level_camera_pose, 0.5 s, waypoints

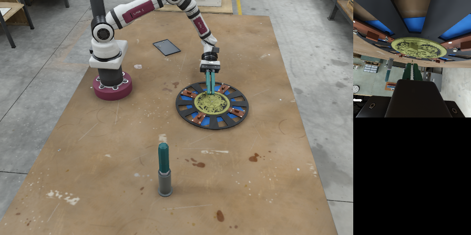R 144 742 934, -1 47 -88, 99 9 4, 6. Camera 1563, 0 69 72, 100 0 0
R536686484499547412599509504006

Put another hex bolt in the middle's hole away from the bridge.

R540690475502538408600498501000
